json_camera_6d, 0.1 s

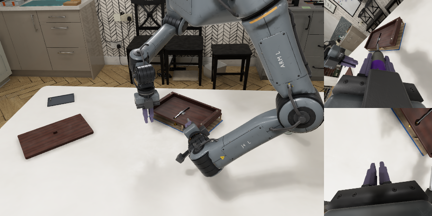R -56 45 1189, 5 84 54, 96 -18 19, 13. L 116 80 1083, -4 -23 97, 60 77 21, 35. Base. Camera 812, -5 -84 -54
{"right": {"position": [-0.056, 0.045, 1.189], "rotation": [-0.259, -0.509, 0.821, 0.965, -0.177, 0.194], "gripper": 0.013}, "left": {"position": [0.116, 0.080, 1.083], "rotation": [0.796, -0.596, -0.107, 0.604, 0.769, 0.208], "gripper": 0.035}, "base": [0.000, 0.000, 0.000]}

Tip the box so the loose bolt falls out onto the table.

{"right": {"position": [-0.056, 0.045, 1.189], "rotation": [-0.259, -0.509, 0.821, 0.965, -0.177, 0.194], "gripper": 0.013}, "left": {"position": [0.117, 0.087, 1.092], "rotation": [0.798, -0.592, -0.113, 0.602, 0.772, 0.204], "gripper": 0.025}, "base": [0.000, 0.000, 0.000]}
